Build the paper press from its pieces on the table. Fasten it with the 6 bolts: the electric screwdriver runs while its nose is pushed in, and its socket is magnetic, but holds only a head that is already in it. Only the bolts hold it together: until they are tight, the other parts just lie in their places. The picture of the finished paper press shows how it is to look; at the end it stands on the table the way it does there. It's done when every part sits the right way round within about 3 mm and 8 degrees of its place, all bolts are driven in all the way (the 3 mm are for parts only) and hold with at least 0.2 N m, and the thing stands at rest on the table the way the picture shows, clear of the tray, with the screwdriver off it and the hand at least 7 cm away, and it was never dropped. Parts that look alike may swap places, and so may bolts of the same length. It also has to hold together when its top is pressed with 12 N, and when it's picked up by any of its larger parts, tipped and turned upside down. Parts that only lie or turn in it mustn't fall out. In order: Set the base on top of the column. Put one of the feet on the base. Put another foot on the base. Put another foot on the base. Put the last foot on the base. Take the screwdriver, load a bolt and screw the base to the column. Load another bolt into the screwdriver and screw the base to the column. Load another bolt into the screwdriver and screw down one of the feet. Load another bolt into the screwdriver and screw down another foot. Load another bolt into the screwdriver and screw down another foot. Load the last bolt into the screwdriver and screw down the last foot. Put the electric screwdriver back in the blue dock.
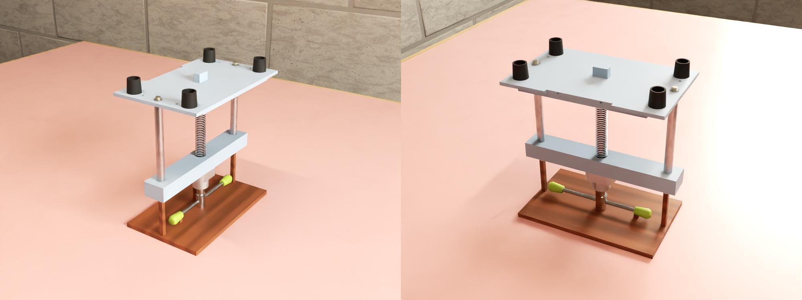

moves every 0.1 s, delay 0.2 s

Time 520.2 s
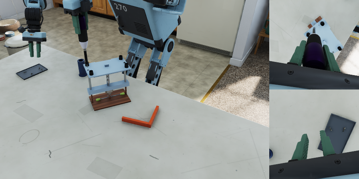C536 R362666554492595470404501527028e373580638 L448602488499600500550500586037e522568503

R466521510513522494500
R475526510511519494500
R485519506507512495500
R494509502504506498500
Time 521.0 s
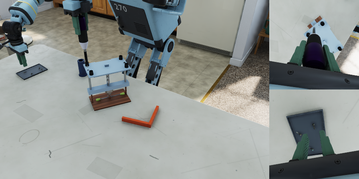C536 R344682561500600500424500565026e377597623 L448603488500600501550500586037e521569503

hold
hold
hold
hold
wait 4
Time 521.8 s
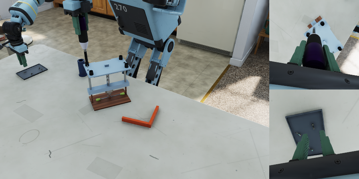C536 R343682561500600500425500566026e377597623 L448603488500600501550500586037e521569503

hold
hold
hold
hold
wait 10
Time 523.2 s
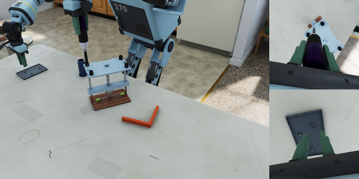C536 R343682561500600500425500566026e377597623 L448603488500600501550500586037e521569503

hold
hold
hold
hold
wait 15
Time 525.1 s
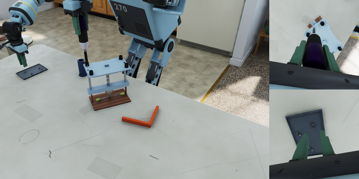C536 R343682561500600500425500566026e377597623 L448603488500600501550500586037e521569503

hold
hold
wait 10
L500500501
L501502501
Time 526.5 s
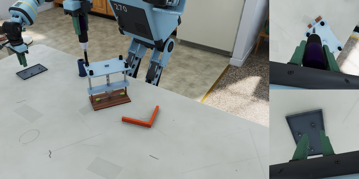C536 R343682561500600500425500566026e377597623 L448603488500600501550500586037e521569503

L501504501
L501505500
L501506500
L500506500
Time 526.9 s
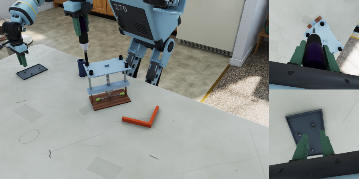C536 R343682561500600500425500566026e377597623 L448605488500600500550500586037e522570502

L500505500
L500503500
L500502500
L500503501
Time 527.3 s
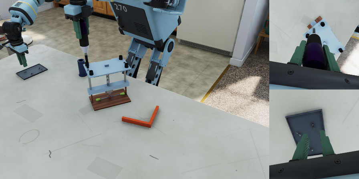C536 R343682561500600500425500566026e377597623 L448608488500600501550500586037e522571501

L500504501
L500505500
L500506500
hold
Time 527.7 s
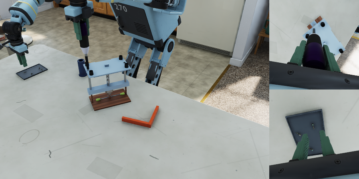C536 R343682561500600500425500566026e377597623 L449609488500600500550500586037e523572501

L500504500
hold
L500504500
L500505500
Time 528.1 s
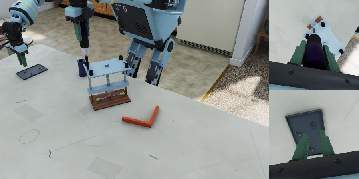C536 R343682561500600500425500566026e377597623 L449609488500600500550500587037e523572501

hold
hold
hold
hold
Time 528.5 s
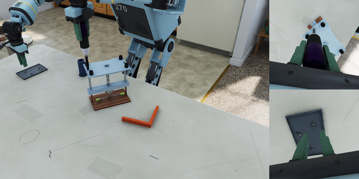C536 R344682561500600500425500566026e377597623 L449609488500600500550500587037e523572501

hold
L500505500
hold
hold
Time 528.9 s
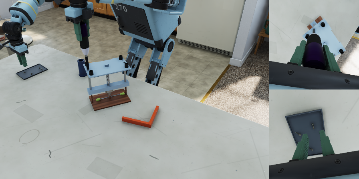C536 R344682561500600500425500566026e377597623 L449610488500600500550500587037e523573501

hold
hold
hold
L500505500
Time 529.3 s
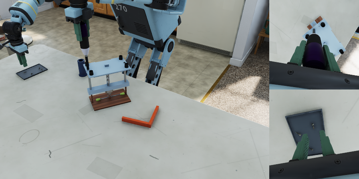C536 R343682561500600500425500566026e377597623 L449610488500600500550500587037e523573501

hold
hold
hold
hold
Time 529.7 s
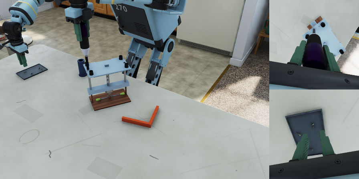C536 R343682561500600500425500566026e377597623 L449610488500600500550500587037e523573501

hold
L500505500
hold
hold
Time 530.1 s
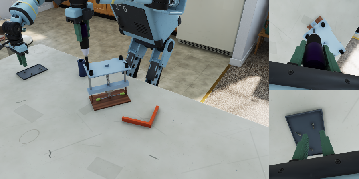C536 R343682561500600500425500566026e377597623 L449610488500600500550500587037e523573501

hold
hold
L500505500
hold
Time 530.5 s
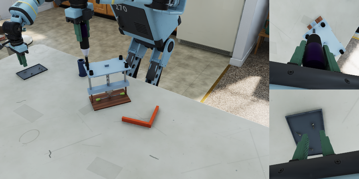C536 R343682561500600500425500566026e377597623 L449610488500600500550500587037e523573501

hold
hold
hold
hold
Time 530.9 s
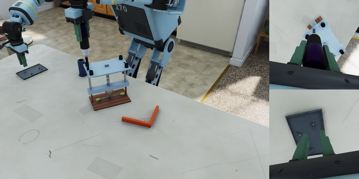C536 R343682561500600500425500566026e377597623 L449610489500600500550500587037e523573501

L500505500
hold
hold
hold
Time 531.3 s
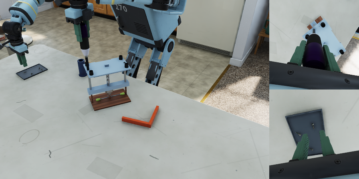C536 R343682561500600500425500566026e377597623 L449611489500600500550500587037e523573501

hold
hold
L500505500
hold
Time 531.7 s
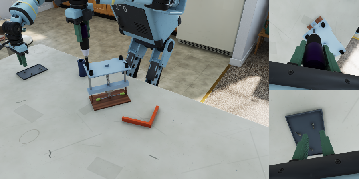C536 R343682561500600500425500566026e377597623 L449611489500600500550500587037e523573501

hold
hold
hold
hold
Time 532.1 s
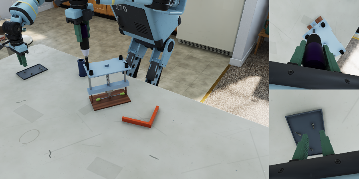C536 R343682561500600500425500566026e377597623 L449611489500600500550500587037e523573501

hold
L500505500
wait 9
Le480564497
hold
hold
hold
hold
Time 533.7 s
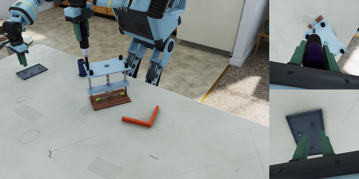C536 R343682561500600500425500566026e378597623 L448611489501600498551501586037e518587500

hold
hold
hold
hold
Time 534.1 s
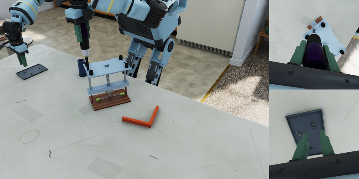C536 R344682561500600500425500566026e378597623 L449611489499600500550500586037e518589500

hold
hold
hold
hold
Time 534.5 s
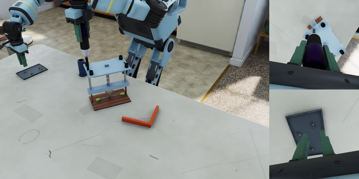C536 R343682561500600500425500566026e378597623 L449611489499600500550500586037e518589500

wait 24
R500501500500500500503
R500503500 L500503500
R500506500500500500486 L500499500
R501514499 L500493500e500492500
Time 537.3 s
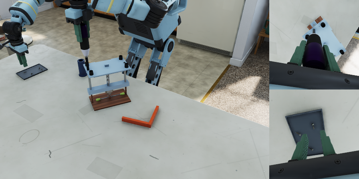C536 R344682561500600500425500566029e378597623 L449611489499600500550500586037e518588500

R501523499500499500487 L500487500e501486501
R501523500 L501484500
R500514499 L501484501
R500512500 L500495501e500494501
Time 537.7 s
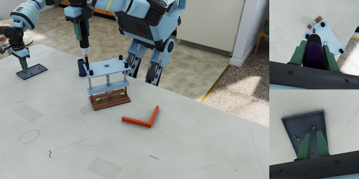C536 R344690561500600500424500565013e379602621 L449606488500600501550500586037e518584500

R500508499
hold
R500502501
hold
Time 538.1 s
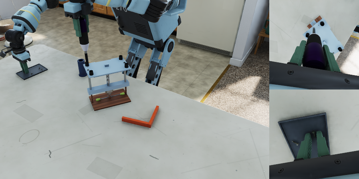C536 R344693561500600500424500565013e380605620 L449605489500600501550500586037e518583501

hold
L500499500
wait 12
R499501502
hold
R499502503
hold
hold
hold
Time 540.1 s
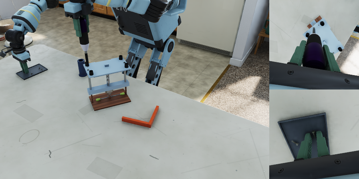C536 R344693561500600500424500565013e380605621 L449605488500600501550500586037e518583501

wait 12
R500502501500500500487
hold
hold
hold
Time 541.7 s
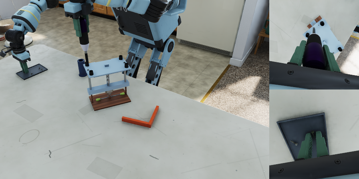C536 R343693561500600500424500565002e379605621 L449605489500600501550500586037e518583501

hold
hold
hold
hold
hold
hold
hold
hold
hold
R501502500
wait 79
R501501500 L500498501
R501499500 L500495502500502500500
R502493500500499500500 L500490506500504500500e501491501
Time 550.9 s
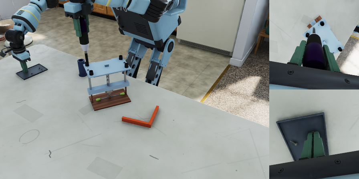C536 R343693561500600500424500565002e379605621 L449605489500600501550500586037e518583501

R503484500500496500500 L501482516500508500500e503484502
R507476499499491500500 L503478528500512500500e507479502
R517471495498483501500 L505482540500515500500e511476502
R529474492498476501500 L506495547500517500500e513479501
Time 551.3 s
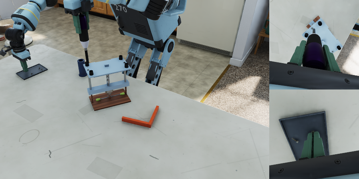C536 R344689561500600500421500562002e377599624 L449600493500600501558500581037e519576501

R536474486495473502500 L505503549500518500500e513478502
R544485488495472501500e495483510 L505518544501516499500e510484502
R545484485493473501500 L503523534501514500500e508488501
R546487486492474500500e496490508 L503524522500512500500
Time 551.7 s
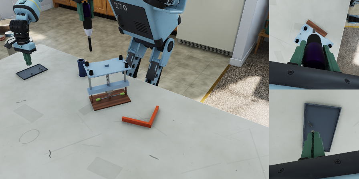C536 R358678557498600494405500530002e376588628 L451599513500600500577500564037e524568502

R545483480489476500500 L501512511500507501500e502500500
R548497485490477499500 L501512503501503499500
R544487480486478498500
R546493483486480496500e500502503 L500500501
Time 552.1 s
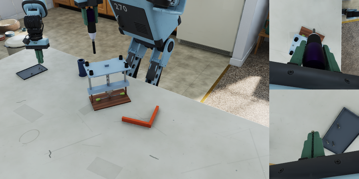C536 R378673550502598481400501492002e374585630 L452608521500600501585500553037e526568502

R547495483485482495500
R548494481484483493500
R550498482484484491500 L501502500500500499500
R549493481482486490500 L500498500
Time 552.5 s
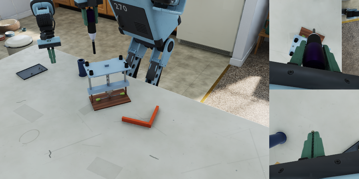C536 R398669542515591462407500463002e374588631 L452608522499600500585500552037e526567502

R549492483481487489500e499521500
R549491484481489487500
R551490482481490486500
R551487481479491484500
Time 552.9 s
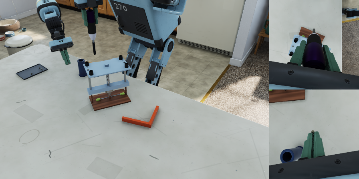C536 R419666534538575445417500444002e374597631 L452608521500600500585500552037e525568502

R551487483479493482500
R547484484479494482500
R541480486480496482500
R530481489483498484500
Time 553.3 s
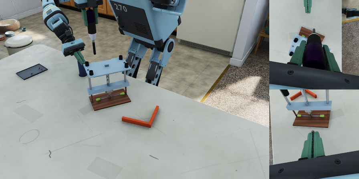C536 R442660526560544433425500434002e379621631 L452608521500600500585500552037e525568502

R517487493489499489500
R507493496494499494500
R502497499
R502499500499500499500
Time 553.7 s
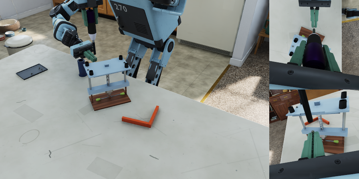C536 R452653522568517429428500431002e388639633 L452608521500600500585500552037e525568502

hold
hold
hold
hold
